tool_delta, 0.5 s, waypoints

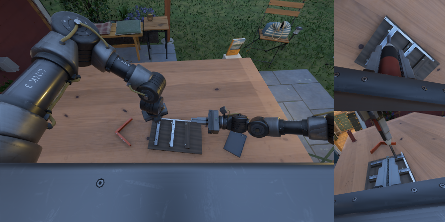R 136 593 286, -96 21 16, 17 0 99, 2. L -53 607 310, 2 98 21, 94 -9 34, 31. Base. Head 0 60. Camera 753, 0 87 50, 100 0 0

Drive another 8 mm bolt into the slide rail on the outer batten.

R499501501500500500498 L475489486488524500479 B500500500 E501500
